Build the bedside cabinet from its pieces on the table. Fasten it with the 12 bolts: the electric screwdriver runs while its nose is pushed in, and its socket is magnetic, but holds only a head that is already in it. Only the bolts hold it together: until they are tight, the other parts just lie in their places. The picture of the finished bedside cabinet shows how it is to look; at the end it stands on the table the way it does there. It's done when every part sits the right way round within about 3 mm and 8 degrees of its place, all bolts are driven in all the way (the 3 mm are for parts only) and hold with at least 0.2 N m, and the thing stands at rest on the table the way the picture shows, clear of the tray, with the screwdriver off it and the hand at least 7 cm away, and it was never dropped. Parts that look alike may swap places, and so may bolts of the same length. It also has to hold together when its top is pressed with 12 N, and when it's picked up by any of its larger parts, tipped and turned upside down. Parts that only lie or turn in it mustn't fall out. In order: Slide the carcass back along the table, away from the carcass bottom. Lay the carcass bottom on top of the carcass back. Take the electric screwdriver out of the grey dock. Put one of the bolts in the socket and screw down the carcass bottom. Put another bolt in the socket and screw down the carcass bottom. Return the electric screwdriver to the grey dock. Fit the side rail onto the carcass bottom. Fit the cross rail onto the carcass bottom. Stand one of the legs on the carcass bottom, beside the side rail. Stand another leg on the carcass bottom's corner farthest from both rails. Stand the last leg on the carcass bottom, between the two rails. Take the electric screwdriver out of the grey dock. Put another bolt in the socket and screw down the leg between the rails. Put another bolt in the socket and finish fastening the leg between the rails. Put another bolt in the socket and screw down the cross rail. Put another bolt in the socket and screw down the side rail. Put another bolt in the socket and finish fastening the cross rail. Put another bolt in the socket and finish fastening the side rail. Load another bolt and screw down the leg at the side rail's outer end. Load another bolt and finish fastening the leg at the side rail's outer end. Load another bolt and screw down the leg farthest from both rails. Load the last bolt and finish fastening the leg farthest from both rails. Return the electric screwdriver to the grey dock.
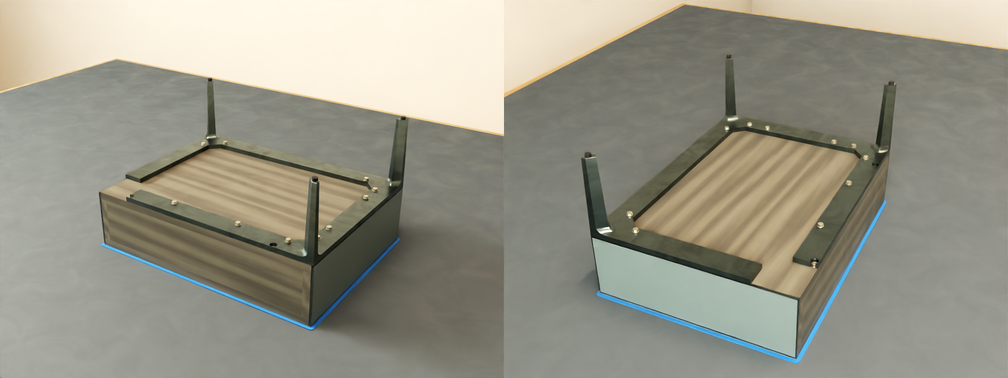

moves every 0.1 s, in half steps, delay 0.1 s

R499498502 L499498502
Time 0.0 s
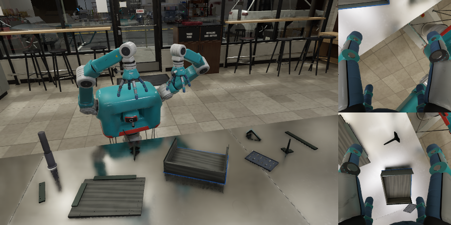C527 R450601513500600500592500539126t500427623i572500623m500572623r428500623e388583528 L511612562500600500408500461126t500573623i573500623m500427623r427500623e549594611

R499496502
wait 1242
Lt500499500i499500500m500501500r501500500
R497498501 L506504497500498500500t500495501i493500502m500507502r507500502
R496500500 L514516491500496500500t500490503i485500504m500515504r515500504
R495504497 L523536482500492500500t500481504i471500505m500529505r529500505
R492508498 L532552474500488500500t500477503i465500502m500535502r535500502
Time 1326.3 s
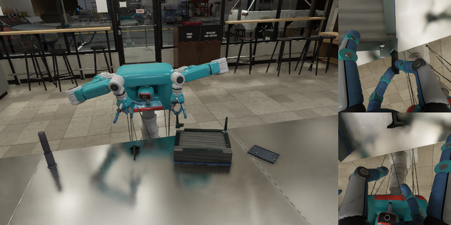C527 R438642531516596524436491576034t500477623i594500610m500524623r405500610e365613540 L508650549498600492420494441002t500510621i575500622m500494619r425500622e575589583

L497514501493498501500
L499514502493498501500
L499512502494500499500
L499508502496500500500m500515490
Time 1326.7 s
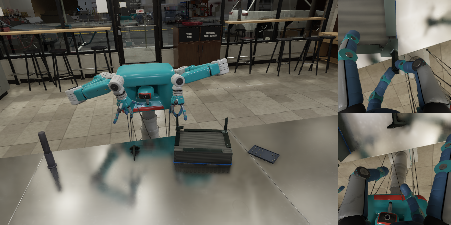C527 R438642531516596524436491576034t500477623i594500610m500524623r405500610e365613540 L508654548498599487421490440002t500510621i575500622m500494619r425500622e575590583

hold
hold
hold
hold
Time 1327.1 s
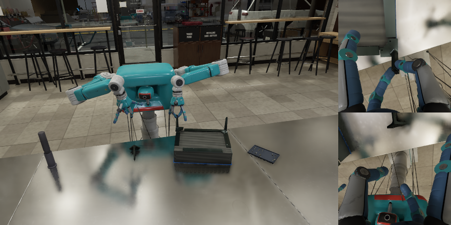C527 R438642531516596524436491576034t500477623i594500610m500524623r405500610e365613540 L508655548498599486421489440002t500510621i575500622m500494619r425500622e575591582

hold
hold
hold
hold
hold
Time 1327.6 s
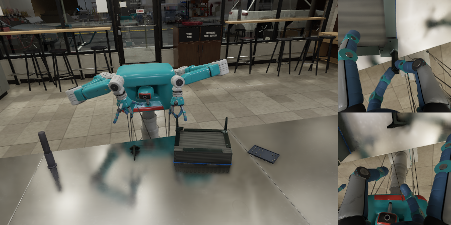C527 R438642531516596524436491576034t500477623i594500610m500524623r405500610e365613540 L508655548498599486421490440002t500510621i575500622m500494619r425500622e575591583

hold
hold
hold
hold
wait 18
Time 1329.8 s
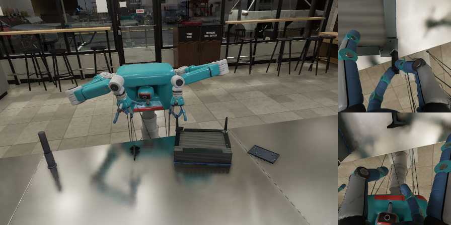C527 R438642531516596524436491576034t500477623i594500610m500524623r405500610e365613540 L508655548498599486421490440002t500510621i575500622m500494619r425500622e575591583

hold
hold
hold
hold
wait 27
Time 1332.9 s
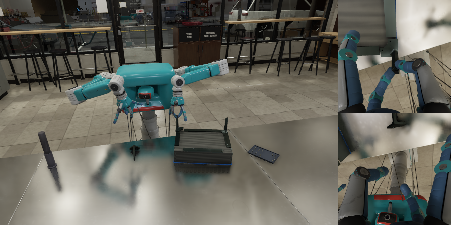C527 R438642531516596524436491576034t500477623i594500610m500524623r405500610e365613540 L508655548498599486421490440002t500510621i575500622m500494619r425500622e575591583

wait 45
L501498503
L504500502
L504502502
L502502501
L501502498
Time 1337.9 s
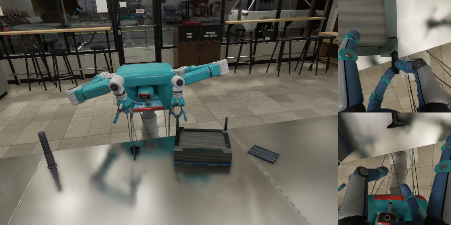C527 R438642531516596524436491576034t500477623i594500610m500524623r405500610e365614540 L508656548498599486421489440002t500510621i575500622m500494619r425500622e576591583

L502500496
L504498497
L504496497
hold
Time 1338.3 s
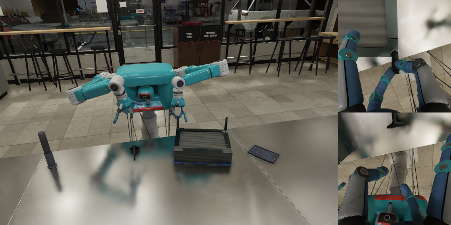C527 R438642531515596524436491576034t500477623i594500610m500524623r405500610e365613540 L509657547498599486421490440002t500510621i575500622m500494619r425500622e576591583

L501498503
L501500503
L499500502
L499500502
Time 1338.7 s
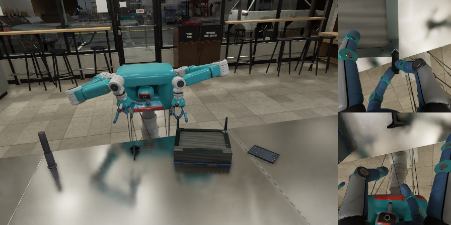C527 R438642531516596524436491576034t500477623i594500610m500524623r405500610e365613540 L509657547498599486421490440002t500510621i575500622m500494619r425500622e576592583

L498502504
hold
L502500501
L502502501m500514491
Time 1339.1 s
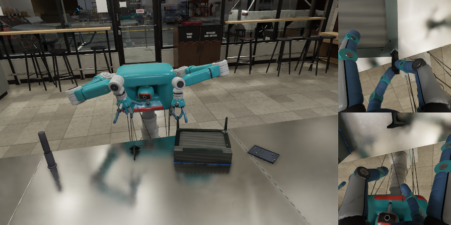C527 R438642531516596524436492576034t500477623i594500610m500524623r405500610e365614540 L509658547498599485420489440002t500510621i575500622m500494619r425500622e576592583

L499496502
L502496501
hold
hold
hold
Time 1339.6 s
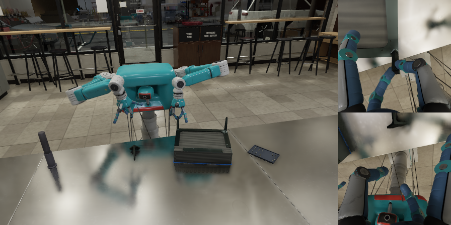C527 R438642531516596524436491576034t500477623i594500610m500524623r405500610e365614540 L509657547498599486421489440002t500510621i575500622m500494619r425500622e576592583

hold
L499498502
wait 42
L502498501t500493496m500508495
Lt500499500m500501500
Lt500501500m500499500
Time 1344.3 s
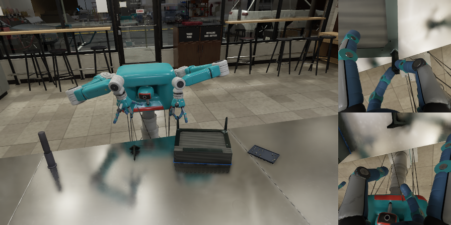C527 R438642531516596524436491576034t500477623i594500610m500524623r405500610e365614540 L509657547498599485421489440004t500511622i575500622m500494619r425500622e576592583

Lt500502500m500497500
Lt500503499m500496500
Lt500506500i505500498m500492501r495500498
Lt500507501i513500493m500491503r489500494
Li514500492m500491503r488500493
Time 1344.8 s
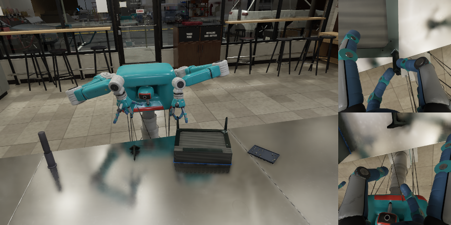C527 R438642531516596524436491576034t500477623i594500610m500524623r405500610e365614540 L509658547498599486421490440014t500516621i578500621m500488619r422500621e576592583

Lt500503501i513500492m500493503r489500493
Li510500493r490500493
L499492502t500501501i507500494
L499486502r494500495
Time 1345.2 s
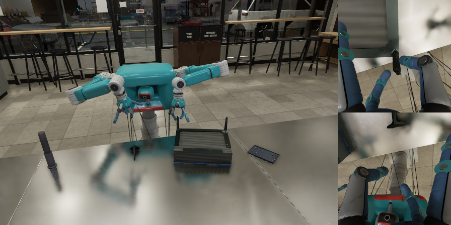C527 R438642531516596524436491576034t500477623i594500610m500524623r405500610e365614540 L509658547498599486421490440026t500520623i593500611m500481623r409500613e576592583

L501478503i502500498m500499500r496500497
L503468504t500501500i503500497m500499500
L503458504t500503500m500497500r498500499
L501454503
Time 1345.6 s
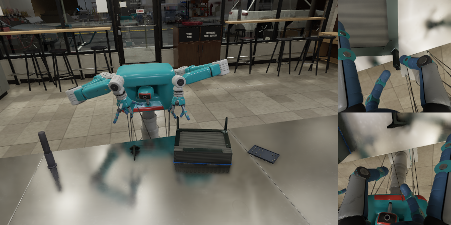C527 R438642531515596524436491576034t500477623i594500610m500524623r405500610e365613540 L509652547498599486421489440028t500521623i593500611m500480623r404500609e576589584

L499458502m500497500
L499470502
L500480500
hold
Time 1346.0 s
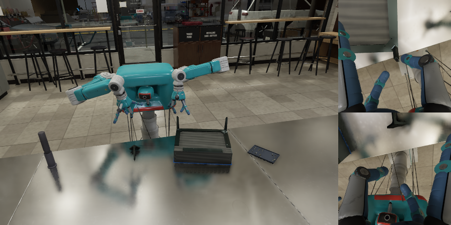C527 R438642531516596524436491576034t500477623i594500610m500524623r405500610e365614540 L509645547498599486421489440033t500523623i593500611m500477623r405500609e576587585

L499496502
hold
hold
hold
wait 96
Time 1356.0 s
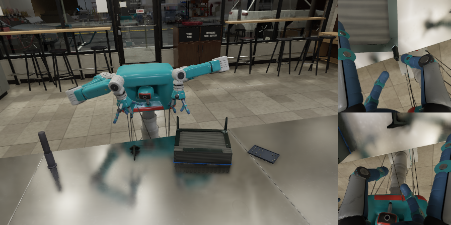C527 R438642531516596524436491576034t500477623i594500610m500524623r405500610e365614540 L509645547498599486421490440034t500523623i593500611m500477623r405500609e576587585

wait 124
Rt500499500i501500498m500501500
Rt500490503i497500502m500510503r502500502
Rt500476505i490500507m500526505r510500507
Rt500461502i484500510m500540502r518500511
Rt500463498i484500508m500540497r519500511
Ri490500504
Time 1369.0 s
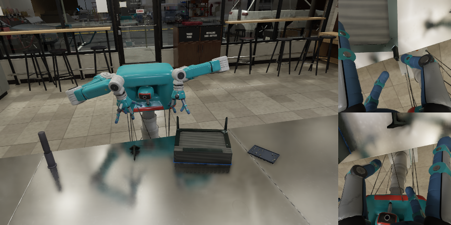C527 R438642531516596524436491576093t500447628i580500621m500553628r417500618e365614540 L509645547498599486421490440034t500523623i593500611m500477623r405500609e576587585

Rt500487496
Rt500494498i501500498
Ri503500497
Ri503500497
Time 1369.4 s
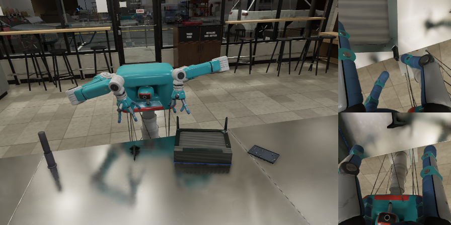C527 R438642531516596524436491576126t500428623i569500626m500572623r426500623e365614540 L509645547498599486421490440034t500523623i593500611m500477623r405500609e576587585

hold
hold
hold
Ri501500500
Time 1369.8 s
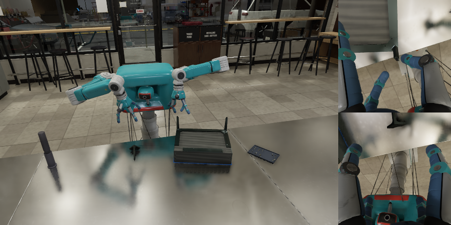C527 R438642531516596524436491576126t500427623i573500623m500572623r427500623e365614540 L509645547498599486421490440034t500523623i593500611m500477623r405500609e576587585

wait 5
R500498500500504500500t500503501i496500501m500496501r504500501
R501500498501510503500t500507502i490500503m500490503r510500503
R500504496503522508500t500511503i484500504m500484504r517500504
R502510492503536511500t500516503i476500504m500476504r525500504
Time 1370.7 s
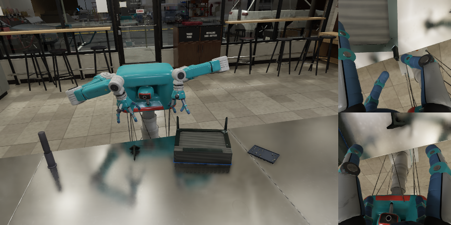C527 R438642530516596524438491578126t500430624i569500624m500569624r430500624e365614540 L509645547498599486421490440034t500523623i593500611m500477623r405500609e576587585

R502516488504548513500i482500502m500482502r519500502
R506518485505556516500t500512501i482500501m500482501r518500501
R507518486507560517500t500506499i492500499m500492499r507500499
R505520487507560517500t500508499i489500498m500489498r510500498
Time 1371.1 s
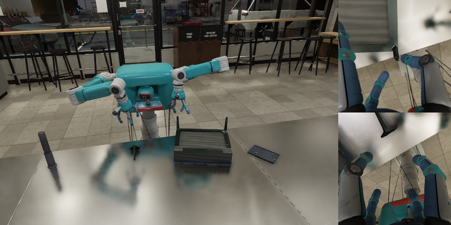C527 R439646527513597522470483594088t500446627i547500628m500547628r454500628e366614540 L509645547498599486421490440034t500523623i593500611m500477623r405500609e576587585

R503520486505560516500t500506498i495500497m500495497r505500497e507494499
R505520487505560516500t500502497i504500496m500504496r497500496
R505520487506560519500t500498497i511500497m500511497r489500497
R504522484506562519500t500494498i514500498m500514498r486500498
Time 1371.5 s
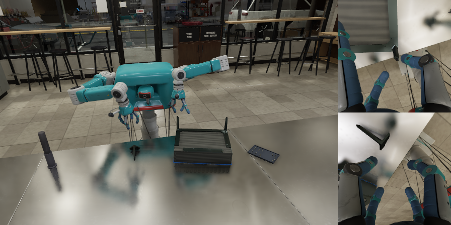C527 R440652523511597521523477595073t500453624i540500624m500540624r460500624e369613540 L509645547498599485421489440034t500523623i593500611m500477623r405500609e576586585

R506518485505562516500t500499499i506500499m500506499r494500499
R505520487505560516500t500501500
R506520485505560516500t500506500i495500500m500495500r505500500e515496497
R507522486502560517500t500502500i498500500m500498500r502500500
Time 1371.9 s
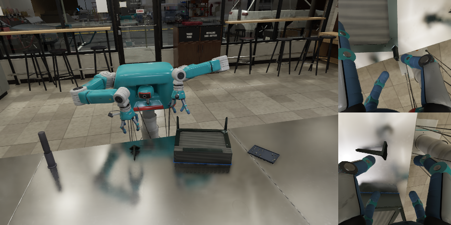C527 R441657520507597522566479572084t500451623i549500623m500549623r451500623e372613539 L509645547498599486421490440034t500523623i593500611m500477623r405500609e576586585

R507522486502562517500t500506500i491500500m500491500r509500500
R506520485501562516500t500512499i483500498m500483498r517500498
R504522484501562516500t500514498i481500497m500481497r519500497
R504522484501560516500t500518496i476500494m500476494r524500494
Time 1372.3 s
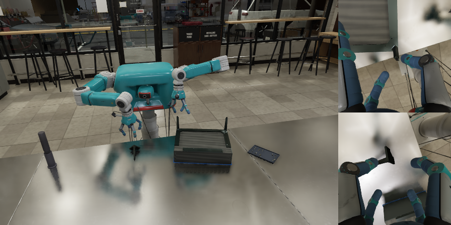C527 R442663516505598520593489534063t500461623i537500622m500537622r463500622e376614538 L509645547498599486421490440034t500523623i593500611m500477623r405500609e576586585

R504524484501560516500t500514497
R504522484501562516500t500514497i484500495m500483495r516500495e517500498
R504522484501562516500t500509499i491500499m500491499r509500499
R504520484501562516500t500508499i492500499m500492499r508500499
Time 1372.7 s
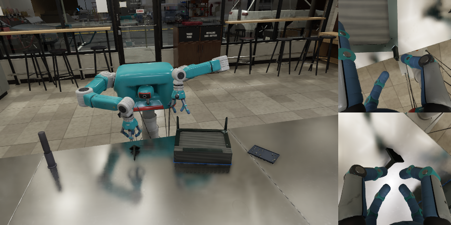C527 R442668513502598520600499494027t500477619i518500617m500518617r482500617e379615538 L509645547498599486421490440034t500523623i593500611m500477623r405500609e576586585

R503520486499558515500t500505500i496500500m500496500r504500500
R502520488499554515500t500493504i512500506m500512506r488500506
R503514490501544512500t500492504i512500506m500513506r488500506
R503508495501530507500t500493504m500511505
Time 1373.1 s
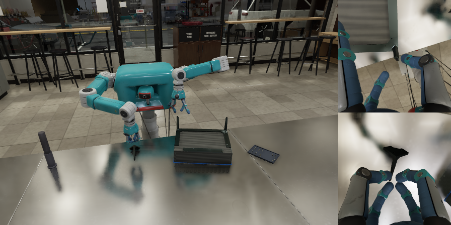C527 R443673509499598520584512448022t500480621i516500620m500516620r484500620e384617537 L509645547498599486421489440034t500523623i593500611m500477623r405500609e576586585

R501502498500518504500
hold
R499498502
hold
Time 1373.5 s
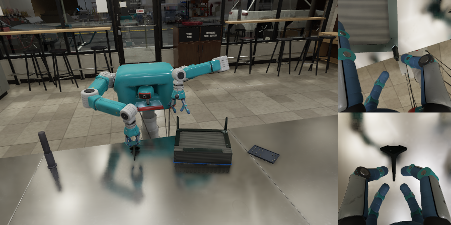C527 R444674508498598520577514438034t500476623i523500623m500523623r477500623e385617537 L509645547498599486421490440034t500523623i593500611m500477623r405500609e576586585

hold
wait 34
R501504503
R499512502
R499524497
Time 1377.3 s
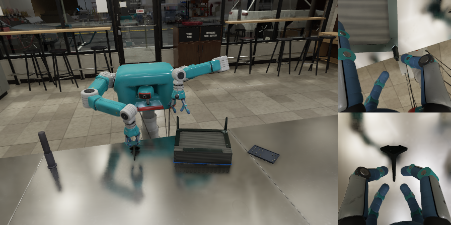C527 R444675509498598520578514439034t500476624i523500623m500523623r477500623e385618537 L509645547498599486421490440034t500523623i593500611m500477623r405500609e576586585

R499534493
R498544495e507520499
R499550497
R502542501
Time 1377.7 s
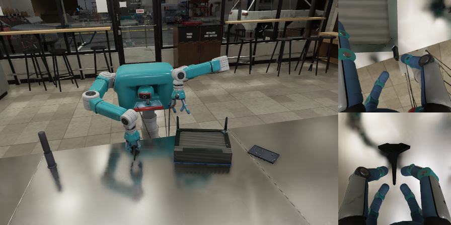C527 R443683507498598520578514439034t500476624i523500623m500523623r477500623e386621537 L509645547498599486421490440034t500523623i593500611m500477623r405500609e576587585

R501530503
R500520504
R500512504
R501504503
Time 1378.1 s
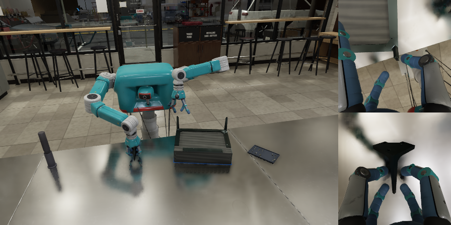C527 R444691508498598520578514439034t500476624i523500623m500523623r477500623e387626538 L509645547498599486421490440034t500523623i593500611m500477623r405500609e576587585

hold
R499498502
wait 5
Rt500504499i497500500m500496500r503500500
Ri497500499m500496499r503500499
Rt500507497i491500497m500491497r509500497
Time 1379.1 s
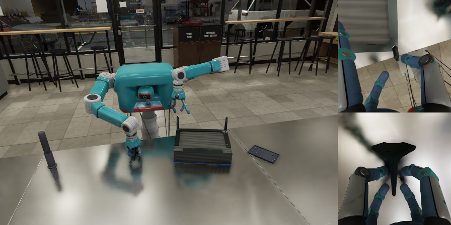C527 R444692508498598520578514439031t500478623i522500623m500522623r478500623e387626538 L509645547498599486421490440034t500523623i593500611m500477623r405500609e576587585

Rt500510496i486500494m500486494r514500494
Rt500510496i486500494m500486494r514500494
Rt500508497
Ri491500496
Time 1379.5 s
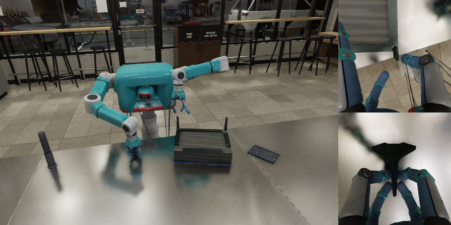C527 R444692508498598520578514439015t500485621i514500620m500513620r486500620e387626538 L509645547498599486421490440034t500523623i593500611m500477623r405500609e576587585

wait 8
R499492502r508500497
R499486502t500507497
R499478502
R498470504
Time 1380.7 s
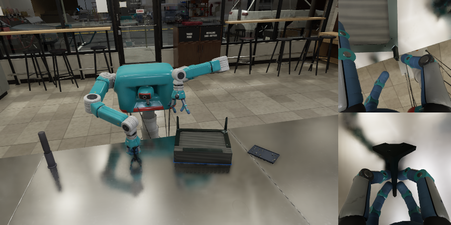C527 R443690508498598520578514439015t500485621i514500620m500513620r486500620e386625538 L509645547498599486421490440034t500523623i593500611m500477623r405500609e576587585

R500466504
R501468503
R501476503
R499484502
